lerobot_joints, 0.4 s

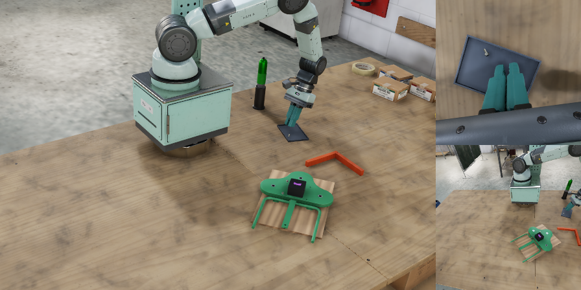R joints -66 63 17 95 -32 50 4, 119 380 793, 6 -37 -93, -99 -16 0, 6. Camera 1353 -860 1736, -68 51 -52, 57 82 5
{"j1.pos": -65.6, "j2.pos": 63.1, "j3.pos": 17.2, "j4.pos": 94.8, "j5.pos": -31.6, "j6.pos": 49.5, "j7.pos": 3.5, "grip.pos": 6}

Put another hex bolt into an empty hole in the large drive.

{"j1.pos": -63.2, "j2.pos": 63.3, "j3.pos": 16.8, "j4.pos": 94.2, "j5.pos": -23.9, "j6.pos": 49.0, "j7.pos": 12.1, "grip.pos": 4}
